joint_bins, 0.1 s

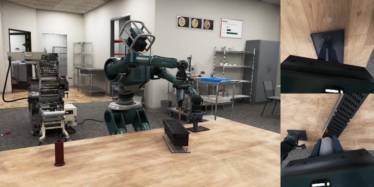R joints 106 18 -107 72 108 -84 50, 544 -89 256, 0 0 -100, 0 -100 0, 35. L joints 57 27 -74 76 62 -83 100, 509 152 15, 0 0 -100, -80 60 0, 9. Torso joints 400. Base. Camera 1454 -1353 502, -70 70 -14, 71 71 2

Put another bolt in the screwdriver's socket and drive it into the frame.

128 128 128 128 128 128 128 0 128 128 128 128 128 128 128 18 128 128 128 128
